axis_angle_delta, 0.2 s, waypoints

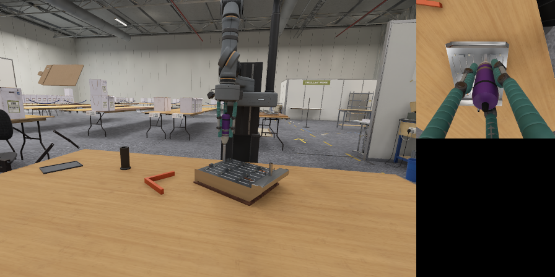R 470 -53 949, 1 -1 -100, -98 -20 0, 36. Base. Camera 1294 29 1086, -97 -18 -19, -19 98 2

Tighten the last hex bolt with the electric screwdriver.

position: 0.0 0.0 -0.4; rotation: 0.50 0.82 0.28 0.1; gripper: 0.0
